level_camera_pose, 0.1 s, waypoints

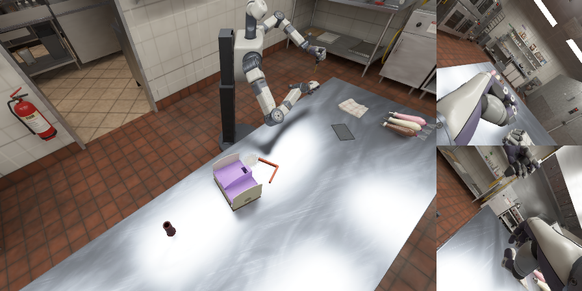R 657 972 1345, 57 81 12, 57 -49 66, 4, tips 18 34 106, 18 61 108, 7 43 74, -10 40 66, -21 39 60. L 718 786 1529, -17 -1 -99, -99 3 16, 0, tips 18 -33 122, 22 -41 122, 4 -34 118, -10 -39 75, -22 -37 73. Base. Camera 1075, -5 75 66, 100 7 0
R664743586557581512557451566004t500500500i500500500m500500500r500500500l500500500 L679697632483499401401503516000t500500500i500500500m500500500r500500500l500500500 B500500500

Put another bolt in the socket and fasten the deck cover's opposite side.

R667744575556582511558451565003i500499500 L679696632484499401401503516000t504483494i494516490r500499492l500498487 B500501500
